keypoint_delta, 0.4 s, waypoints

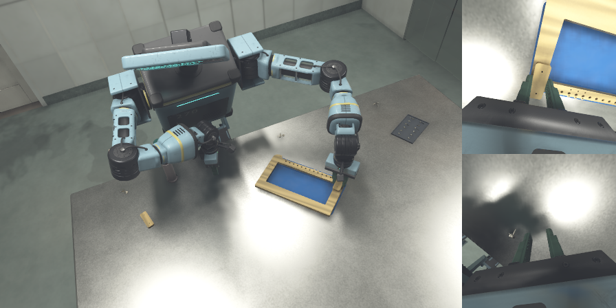R -201 1130 919, 0 100 -1, -1 -1 -100, 30. L 275 1156 829, 0 100 0, -86 0 51, 27. Base. Camera 1197, -9 75 66, 99 12 0

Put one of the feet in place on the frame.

R500500499 L500504502523500486477500514 B500500500
